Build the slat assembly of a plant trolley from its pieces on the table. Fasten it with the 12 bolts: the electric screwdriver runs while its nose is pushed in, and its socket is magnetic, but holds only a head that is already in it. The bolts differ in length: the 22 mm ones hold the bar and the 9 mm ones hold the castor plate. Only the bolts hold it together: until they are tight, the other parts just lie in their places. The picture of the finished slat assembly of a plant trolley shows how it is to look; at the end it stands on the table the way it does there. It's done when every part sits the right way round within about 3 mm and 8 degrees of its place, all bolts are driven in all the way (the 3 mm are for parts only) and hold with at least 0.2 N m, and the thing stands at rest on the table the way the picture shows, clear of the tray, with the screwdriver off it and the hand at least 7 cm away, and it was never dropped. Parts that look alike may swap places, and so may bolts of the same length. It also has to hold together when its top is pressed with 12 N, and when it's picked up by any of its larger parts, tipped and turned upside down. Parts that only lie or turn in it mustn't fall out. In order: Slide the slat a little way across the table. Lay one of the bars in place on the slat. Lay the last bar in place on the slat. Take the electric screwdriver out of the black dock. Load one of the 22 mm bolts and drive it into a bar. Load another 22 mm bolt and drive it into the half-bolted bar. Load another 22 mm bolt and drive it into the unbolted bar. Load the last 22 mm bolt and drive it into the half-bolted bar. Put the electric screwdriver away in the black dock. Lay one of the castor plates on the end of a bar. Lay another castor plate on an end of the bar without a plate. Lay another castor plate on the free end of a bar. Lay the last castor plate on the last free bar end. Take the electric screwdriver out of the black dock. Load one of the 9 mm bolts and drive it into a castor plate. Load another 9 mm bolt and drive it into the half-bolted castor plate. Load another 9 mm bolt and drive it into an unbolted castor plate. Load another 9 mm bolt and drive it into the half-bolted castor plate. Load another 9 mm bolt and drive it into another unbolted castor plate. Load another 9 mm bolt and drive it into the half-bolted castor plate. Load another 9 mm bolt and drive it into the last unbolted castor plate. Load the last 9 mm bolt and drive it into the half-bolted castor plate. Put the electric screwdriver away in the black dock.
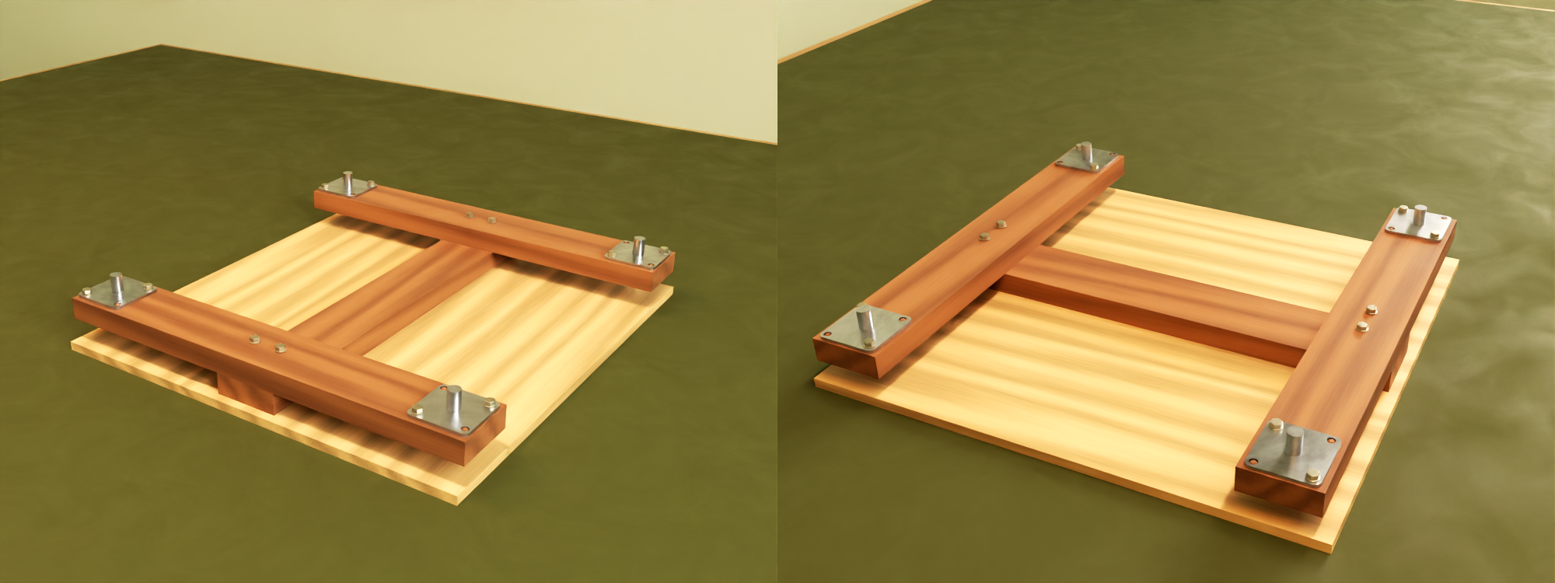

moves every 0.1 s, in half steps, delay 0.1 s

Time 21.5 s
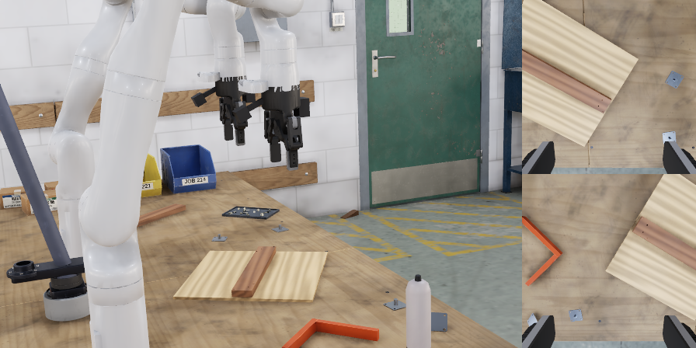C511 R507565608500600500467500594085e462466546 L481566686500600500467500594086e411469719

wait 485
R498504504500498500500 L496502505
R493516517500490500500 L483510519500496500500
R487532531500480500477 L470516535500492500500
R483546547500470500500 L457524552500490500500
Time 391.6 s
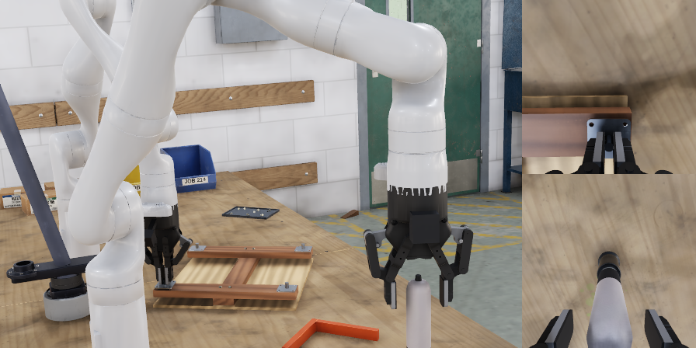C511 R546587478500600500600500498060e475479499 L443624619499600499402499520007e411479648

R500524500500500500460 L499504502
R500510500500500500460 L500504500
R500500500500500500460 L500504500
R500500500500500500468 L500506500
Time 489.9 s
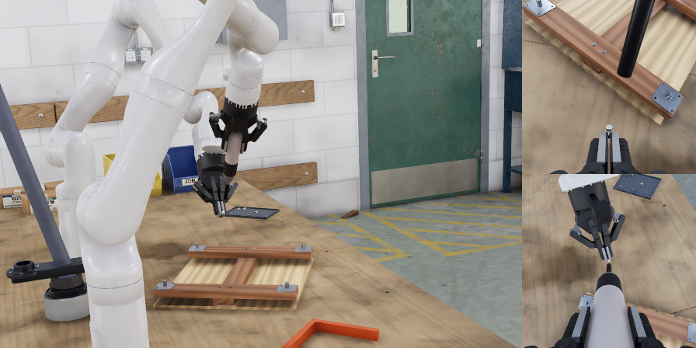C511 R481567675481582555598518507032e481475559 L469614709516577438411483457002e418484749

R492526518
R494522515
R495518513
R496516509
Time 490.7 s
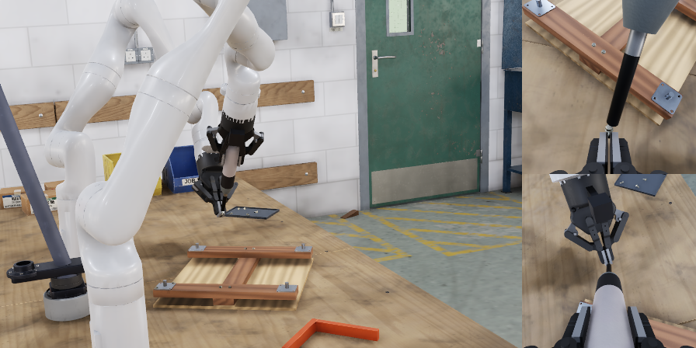C511 R480575680481582555598518508032e484478565 L469614709516577438411483457002e418484749

hold
hold
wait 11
L503498499
hold
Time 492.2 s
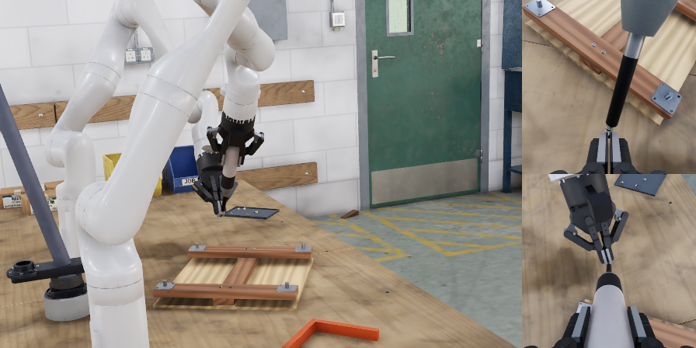C511 R480575680481582555598518507032e484478565 L469613709516577438411483457002e418484749

L503496497
L501496498
L499496497
L497498497
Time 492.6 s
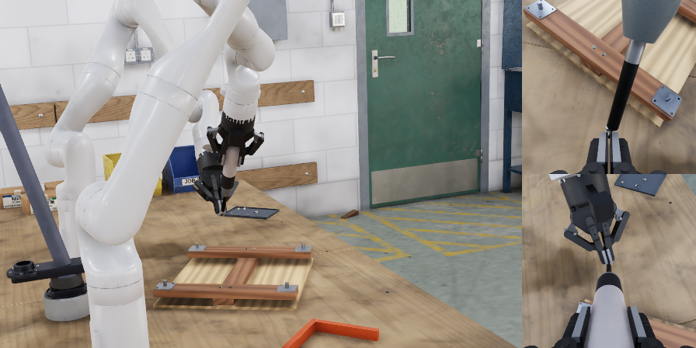C511 R480575680481581555598518507032e484478565 L469613709516577438411483457002e418484748

L497498497501502498500
R500498500 L497498497502504494500
L499498497502506490500
R500498500503498499500 L500498500503510488500
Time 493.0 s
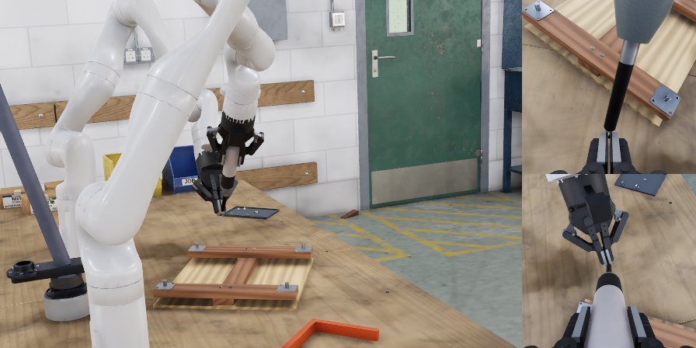C511 R479575679481582555598518508032e484478565 L469612708516577439411485458002e417483748

R500500500503490493500 L500498500503512486500
R500500500505482487500 L503500499503510486500
R502500501507478483500 L504500500503508486500
R499500502507476483500 L504498502504508491500
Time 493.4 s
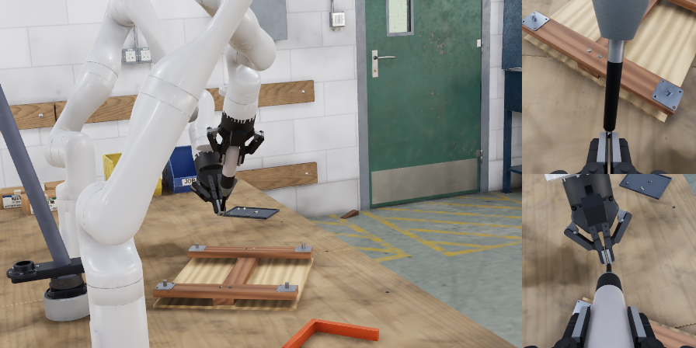C511 R480574679481581555598511517032e485479564 L469612708520577440406497465002e414483750

R499498502507476483500
R500500500506476485500 L501498498
R502500501506478485500
R500498500504484491500
